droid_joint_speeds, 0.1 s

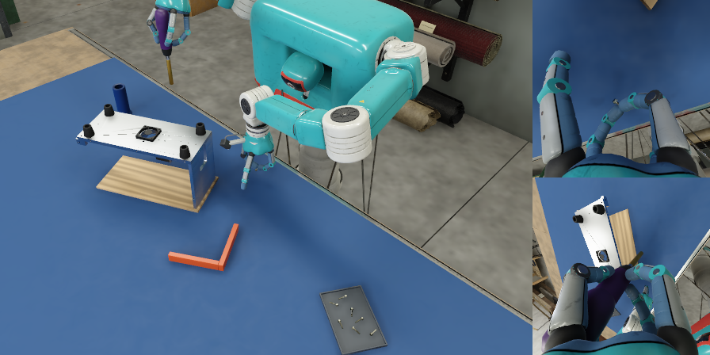R joints 107 75 -60 124 -78 90 109, 411 -203 334, 43 11 -90, -77 56 -30, 24, tips 0 -21 121, 17 0 118, 0 16 119, -21 0 120. L joints 89 34 -85 116 -96 78 29, 345 57 32, 0 0 -100, 34 -94 0, 0, tips 0 5 111, 83 0 118, 0 -5 111, -84 0 118. Torso joints 343. Base. Camera 1054 800 910, -53 -53 -66, -71 70 1

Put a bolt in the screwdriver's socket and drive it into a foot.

[0.00, -0.01, 0.00, 0.00, 0.00, 0.00, 0.01, 0.92, 0.000, 0.000, 0.000, 0.000, 0.000, 0.000, 0.000, 0.000, 0.000, 0.000, 0.000, 0.000, 0.00, 0.01, 0.01, -0.01, 0.01, 0.00, -0.02, 1.00, 0.000, 0.000, 0.000, -0.012, 0.000, 0.008, 0.000, 0.000, 0.000, 0.025, 0.000, 0.012, 0.000, 0.000, 0.000, 0.00]
